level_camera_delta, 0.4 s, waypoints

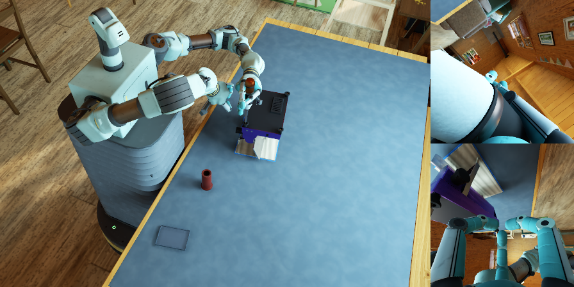R 55 1040 1028, 37 82 44, -40 -28 87, 14, tips 0 -15 133, 13 7 132, -13 8 133. L 110 907 863, -18 -2 -98, 98 0 -18, 20, tips 0 -20 141, 13 -13 155, -15 -7 154. Base. Camera 2034, 1 79 61, 100 -1 0

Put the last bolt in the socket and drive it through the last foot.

R500500500t500500500i500500500m501499500 L499500497501500500516t502472475i499514497m498511499 B500500500
